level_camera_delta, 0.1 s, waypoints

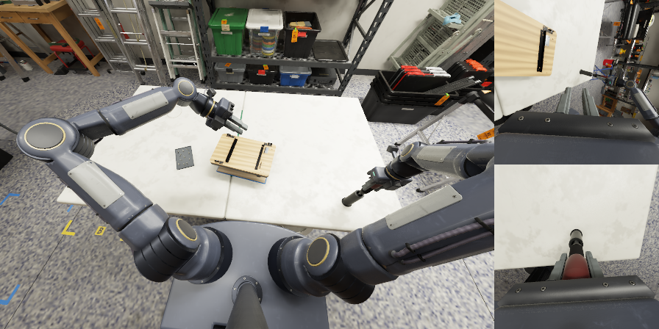R 496 611 267, 0 100 0, 99 0 -10, 35. L -19 450 432, 78 62 -8, 61 -79 -6, 21. Base. Camera 798, 0 85 52, 100 0 0

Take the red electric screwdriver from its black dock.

R500433499500500500466 L499500500500500500500 B500500500
